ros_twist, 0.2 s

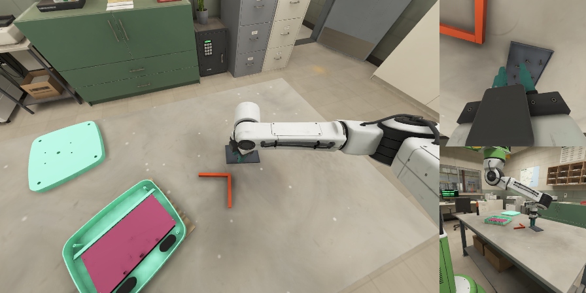R 782 -14 801, 0 0 -100, 100 9 0, 30. Base. Head -20 56. Camera 509 171 1348, 52 -19 -83, -34 -94 0

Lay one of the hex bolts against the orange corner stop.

twist: {linear: {x: 0.021, y: -0.076, z: 0.004}, angular: {x: 0.00, y: 0.01, z: 1.16}}
gripper: {position: 0.030}
cmd_vel: {linear: {x: 0.000, y: 0.000}, angular: {z: 0.00}}
head: {pan: 0.00, tilt: 0.00}
